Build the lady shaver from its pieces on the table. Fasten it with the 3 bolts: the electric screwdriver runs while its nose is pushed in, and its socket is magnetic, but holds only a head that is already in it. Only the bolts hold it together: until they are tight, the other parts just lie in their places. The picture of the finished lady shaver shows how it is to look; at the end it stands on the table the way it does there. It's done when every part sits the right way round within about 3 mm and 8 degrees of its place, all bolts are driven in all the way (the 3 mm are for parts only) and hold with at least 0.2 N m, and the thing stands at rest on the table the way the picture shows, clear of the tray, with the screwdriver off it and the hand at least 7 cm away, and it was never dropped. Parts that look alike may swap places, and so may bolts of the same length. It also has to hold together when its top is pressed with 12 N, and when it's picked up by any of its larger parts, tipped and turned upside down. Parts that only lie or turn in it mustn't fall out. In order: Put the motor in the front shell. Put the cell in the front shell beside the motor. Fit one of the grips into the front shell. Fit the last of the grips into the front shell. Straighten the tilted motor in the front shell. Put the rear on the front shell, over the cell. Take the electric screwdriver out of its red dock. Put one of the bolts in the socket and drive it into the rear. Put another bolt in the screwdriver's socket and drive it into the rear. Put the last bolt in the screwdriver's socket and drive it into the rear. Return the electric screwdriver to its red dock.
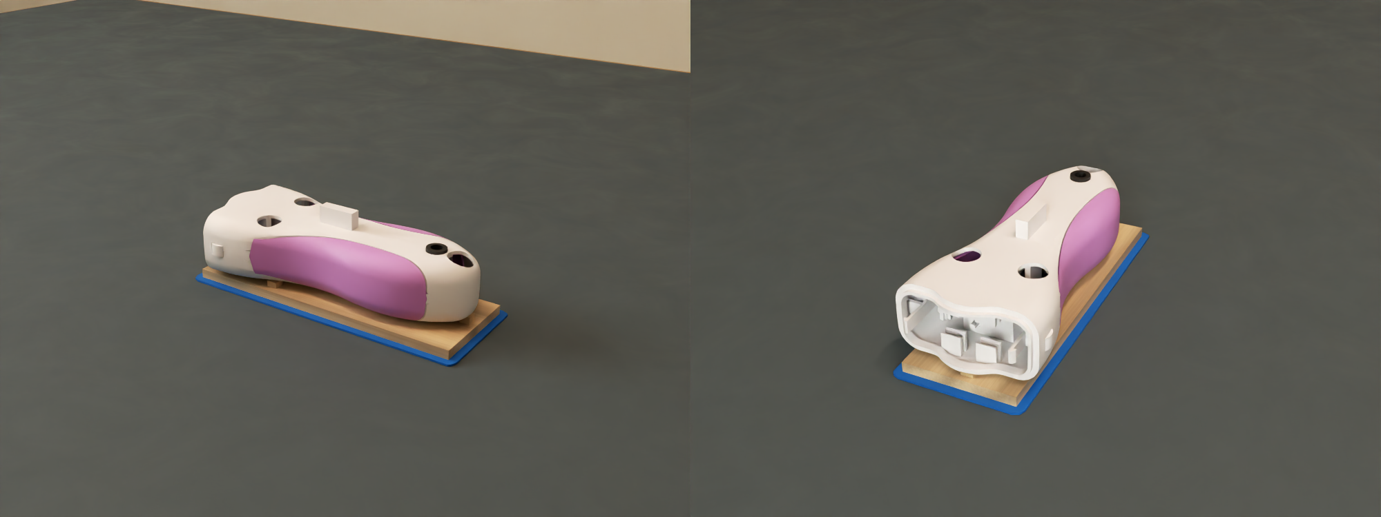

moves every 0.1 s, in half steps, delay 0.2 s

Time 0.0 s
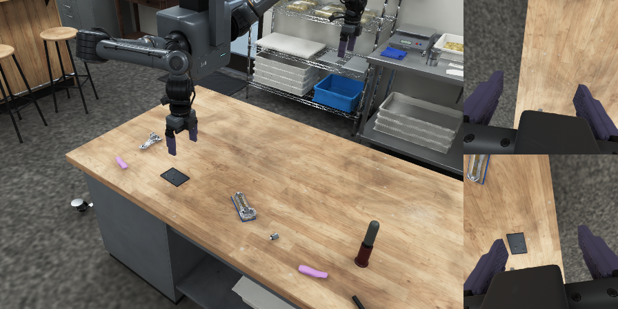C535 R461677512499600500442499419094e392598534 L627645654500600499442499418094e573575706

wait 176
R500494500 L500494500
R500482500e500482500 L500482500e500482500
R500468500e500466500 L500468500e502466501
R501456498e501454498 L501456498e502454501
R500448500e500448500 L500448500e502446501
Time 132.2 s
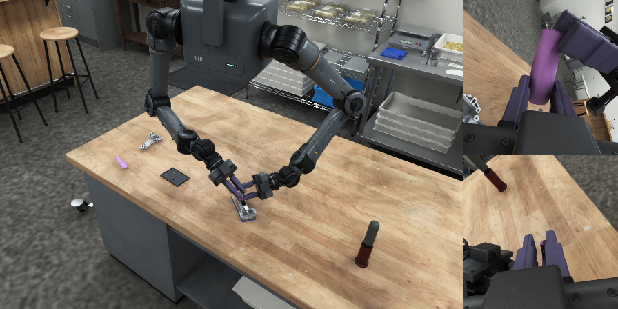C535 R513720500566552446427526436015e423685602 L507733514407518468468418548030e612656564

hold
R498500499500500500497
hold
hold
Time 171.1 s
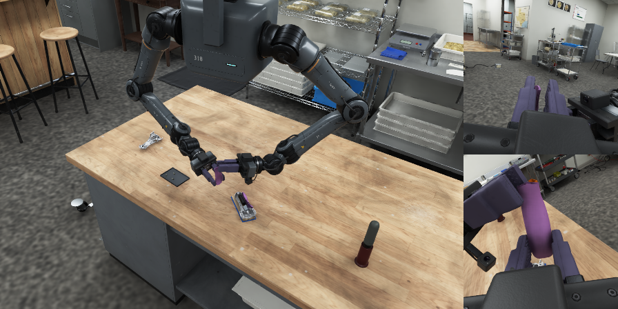C535 R492720519559516421419520444030e400677622 L490702519405484472471504596017e612657552

L500500500500500500497
hold
L500500500500500500497
hold
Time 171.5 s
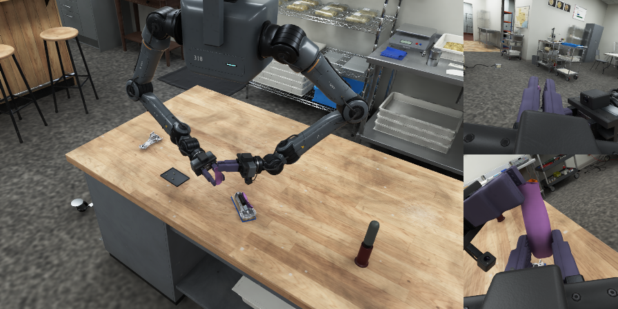C535 R492720519559516421419520444030e400677622 L490702519405484472471504596009e612657552

hold
hold
L500500500500500500497
hold
hold
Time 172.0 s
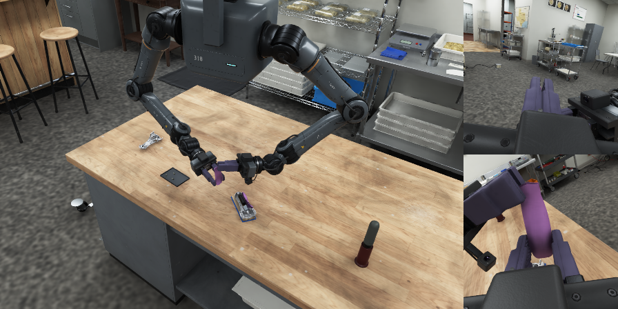C535 R492720519559516421419520444030e400677622 L490702519405484472471504596004e612657552

R500500500498502499500 L500500500500500500506
hold
hold
R498500499
hold
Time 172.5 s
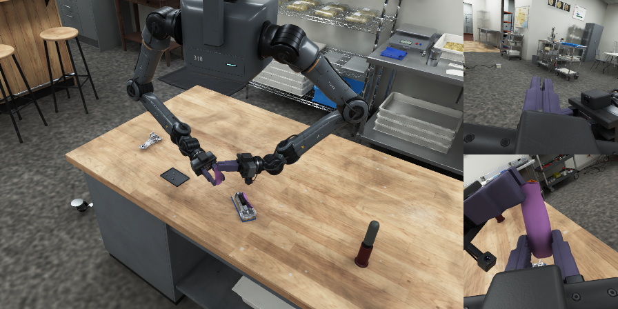C535 R492720520558516420419520445030e400677622 L490702519405484472471504596004e612657552

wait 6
R500500500500500500515
hold
hold
hold
hold
hold
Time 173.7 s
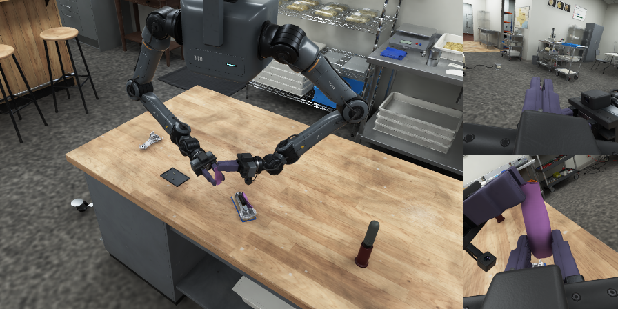C535 R492720519559516420419519444033e400677622 L490702518405484472471504596004e612657552

R497500505
R488498516
R479494529
R474492536 L499500502
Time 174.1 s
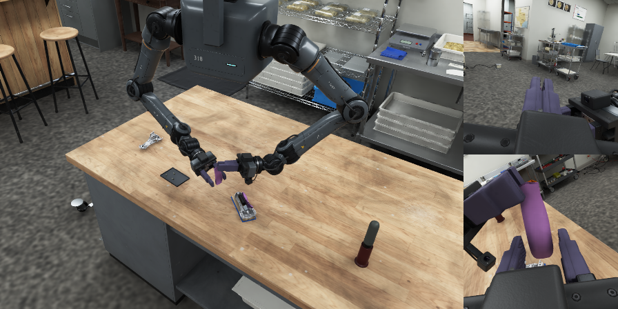C535 R491720520558516420419520444045e400677622 L490702518405484472471504596004e612657552

R474494536
R480494528
R487496518
R494498508
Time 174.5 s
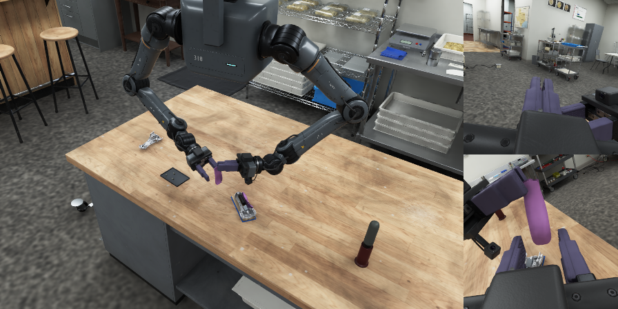C535 R486719527558516420419520445045e395673628 L490702519405484472471504596004e612657552

R499500502
hold
hold
hold
hold
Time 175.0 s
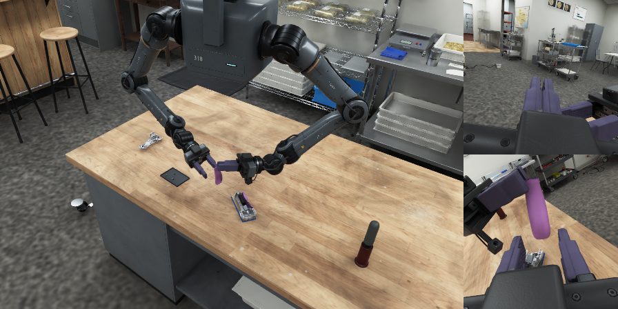C535 R484718529558515420419520444045e393671629 L490702519405484472471504596004e612657552

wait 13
L500502486508500496500
L503508465520498490500
L505514445533494482500
L506518433545492475500
L509526435551488473500
